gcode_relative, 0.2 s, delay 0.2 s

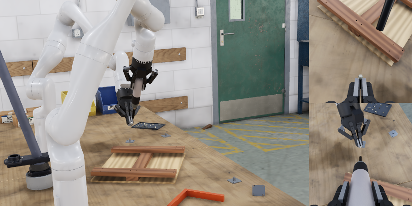R 410 107 300, 0 57 -82, 95 -25 -18, 32. L 417 298 112, -5 -62 -78, -97 -15 18, 2. Camera -75 -1509 584, 31 93 -21, 94 -33 -5

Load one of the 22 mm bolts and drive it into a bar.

T1 G91 G1 X0.0 Y0.0 Z0.0 A0.0 B0.0 C0.0 S22.4
T2 G91 G1 X-0.5 Y-2.4 Z-1.1 A0.0 B0.0 C0.0 S0.0
